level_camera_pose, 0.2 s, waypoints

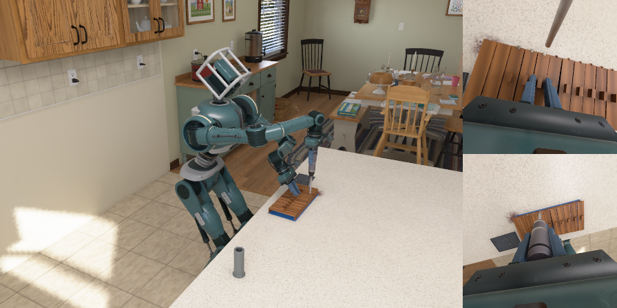R 380 746 1689, 0 100 0, -54 0 -84, 33. L 322 939 1724, 50 81 -31, -53 0 -85, 18. Base. Camera 985, 0 39 92, 100 0 0
R595686672500600500446500416033 L580735681550581469447500415018 B500500500

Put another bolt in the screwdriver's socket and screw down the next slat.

R595686672500600500446500416000 L581735681550581469447500415018
